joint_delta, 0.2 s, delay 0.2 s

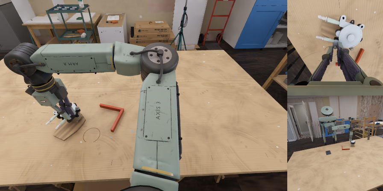R joints 15 108 -86 104 -74 95 9, 610 286 118, 4 -8 -100, 99 -16 5, 11. Torso joints 580. Base. Camera 239 -3 554, 73 -3 -68, -4 -100 0

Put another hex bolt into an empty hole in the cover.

R523490512523489473502489 B500500500
